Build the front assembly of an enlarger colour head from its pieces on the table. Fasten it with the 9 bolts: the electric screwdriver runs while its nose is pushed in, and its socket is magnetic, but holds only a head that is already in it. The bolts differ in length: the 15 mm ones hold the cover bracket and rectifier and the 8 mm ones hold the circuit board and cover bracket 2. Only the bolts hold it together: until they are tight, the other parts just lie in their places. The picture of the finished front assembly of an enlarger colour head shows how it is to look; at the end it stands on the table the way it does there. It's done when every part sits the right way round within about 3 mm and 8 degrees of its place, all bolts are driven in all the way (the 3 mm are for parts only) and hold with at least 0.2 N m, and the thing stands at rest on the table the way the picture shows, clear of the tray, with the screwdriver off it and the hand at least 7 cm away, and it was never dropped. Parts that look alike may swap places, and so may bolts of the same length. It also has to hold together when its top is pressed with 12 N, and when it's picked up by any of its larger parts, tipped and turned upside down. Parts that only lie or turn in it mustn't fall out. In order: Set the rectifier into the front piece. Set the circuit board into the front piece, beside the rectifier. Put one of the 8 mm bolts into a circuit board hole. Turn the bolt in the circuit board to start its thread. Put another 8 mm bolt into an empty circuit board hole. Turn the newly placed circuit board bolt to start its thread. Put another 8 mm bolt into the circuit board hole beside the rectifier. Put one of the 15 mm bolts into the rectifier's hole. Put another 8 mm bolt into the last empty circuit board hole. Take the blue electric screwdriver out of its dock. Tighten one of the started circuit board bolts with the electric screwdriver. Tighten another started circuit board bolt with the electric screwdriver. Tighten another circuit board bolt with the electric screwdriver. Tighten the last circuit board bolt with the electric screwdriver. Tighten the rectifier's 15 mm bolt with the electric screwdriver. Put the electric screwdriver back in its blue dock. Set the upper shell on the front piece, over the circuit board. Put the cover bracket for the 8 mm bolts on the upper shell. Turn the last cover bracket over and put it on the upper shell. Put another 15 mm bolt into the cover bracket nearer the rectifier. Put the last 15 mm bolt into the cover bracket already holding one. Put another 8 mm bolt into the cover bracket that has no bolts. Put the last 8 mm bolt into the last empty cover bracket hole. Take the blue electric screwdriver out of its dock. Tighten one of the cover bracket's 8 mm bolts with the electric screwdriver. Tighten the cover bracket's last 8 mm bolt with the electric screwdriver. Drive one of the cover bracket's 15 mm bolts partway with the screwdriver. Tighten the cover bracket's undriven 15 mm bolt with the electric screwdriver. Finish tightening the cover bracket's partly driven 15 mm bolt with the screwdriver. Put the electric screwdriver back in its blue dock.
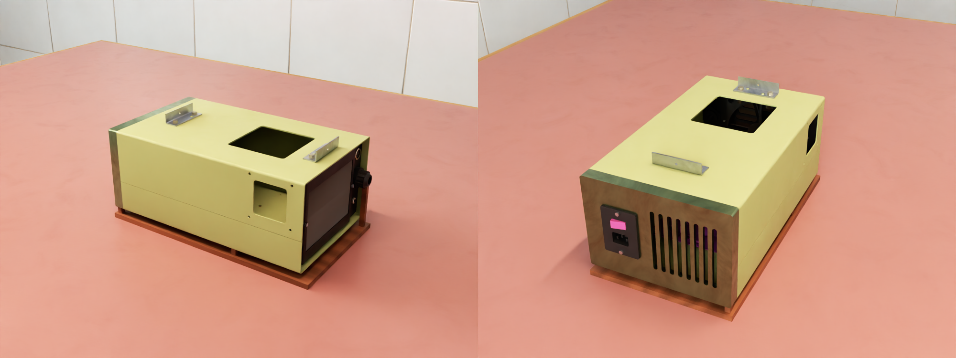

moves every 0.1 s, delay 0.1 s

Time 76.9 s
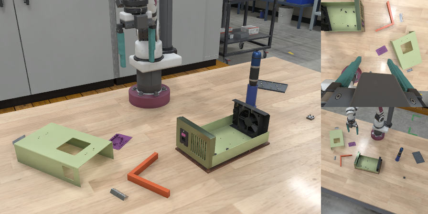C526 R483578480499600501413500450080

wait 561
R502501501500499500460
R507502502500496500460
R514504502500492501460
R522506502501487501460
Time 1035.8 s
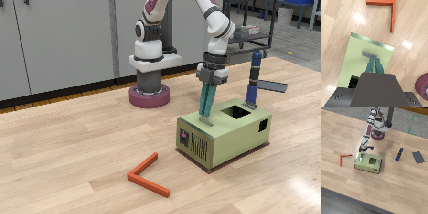C526 R531613467487599495423493564006

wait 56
R500502500
R499503499499500499500
hold
R500501500
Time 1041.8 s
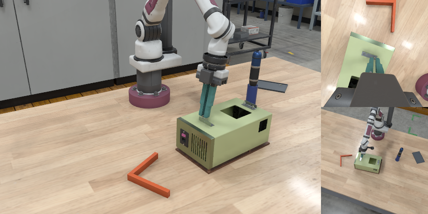C526 R530613467488599494423494564006

hold
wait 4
R500499500500498500500
R500499500499494500500
R500500500499493499500
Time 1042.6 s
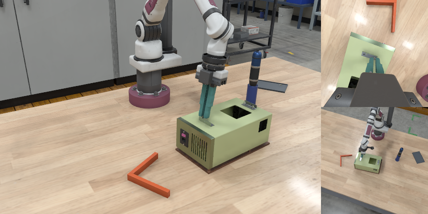C526 R530613467488599493422495562006

R500502500
R500503500
hold
R500502500
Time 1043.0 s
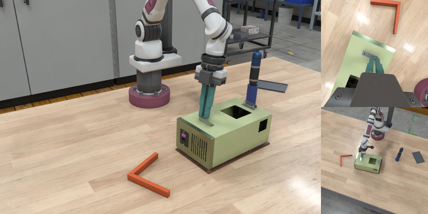C526 R531614467489599492419496558006

R500502500
R500503500
R500504500
R500500500
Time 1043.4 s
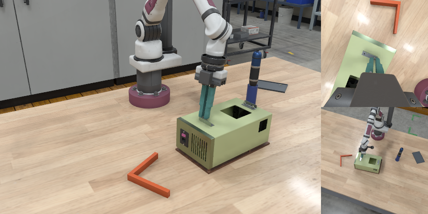C526 R531614467489599492419496558006

hold
hold
hold
hold
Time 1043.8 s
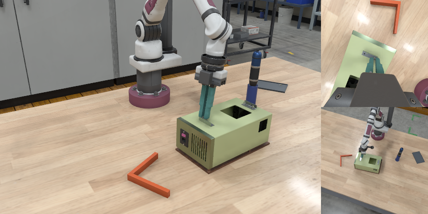C526 R531614467489599492419496558006

hold
hold
hold
R500499500
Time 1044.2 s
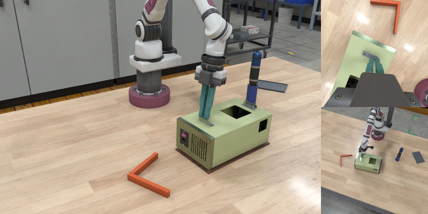C526 R531614467489599492419496558006

R500498500
R500497500500502500500
R500496500500506500500
R500496500500507500500
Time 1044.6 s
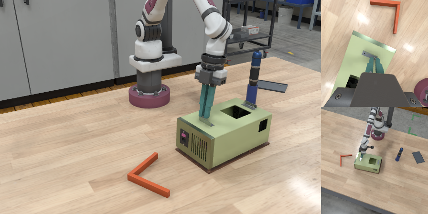C526 R530613467489599492420496560006

hold
hold
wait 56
R500501500
R500502500500501501500
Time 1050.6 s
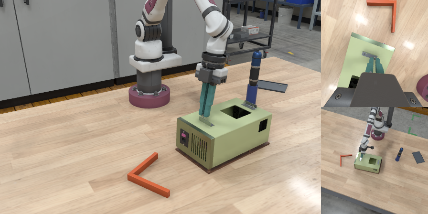C526 R531613467489599493423496564006

R500504500
hold
hold
hold
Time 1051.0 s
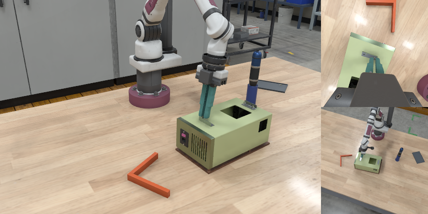C526 R530614467488599493424495564006

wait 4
R500500500501502499500
R500500500502505499500
R500500500502505499500
R500501500
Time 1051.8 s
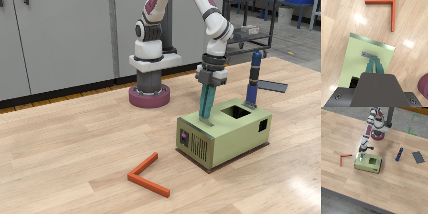C526 R531614467488599495426495567006

R500502500
R500503500
R500503500
R500503500
